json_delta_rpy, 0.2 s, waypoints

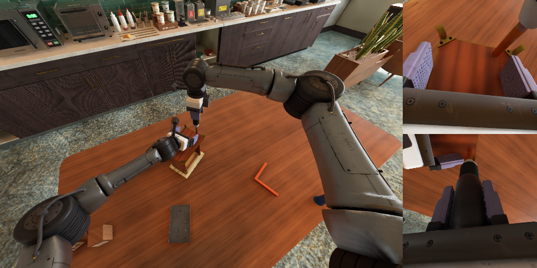R 597 -203 353, 0 1 -100, 73 -69 -1, 34. L 616 -150 212, 50 -74 -45, -83 -56 0, 94. Base. Head -27 54. Camera 226 -34 763, 53 -27 -81, -45 -89 0

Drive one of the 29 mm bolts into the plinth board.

{"right": {"position": {"x": -1.5, "y": 0.3, "z": -11.0}, "rotation": {"roll": 0.0, "pitch": -0.3, "yaw": -0.1}, "grip": 0.00}, "left": {"position": {"x": -2.0, "y": 0.7, "z": -2.7}, "rotation": {"roll": 0.2, "pitch": 0.2, "yaw": 0.0}}, "base": {"forward": 0.1, "left": 0.0, "turn_left": 0.0}, "head": {"pan": -0.1, "tilt": 0.0}}
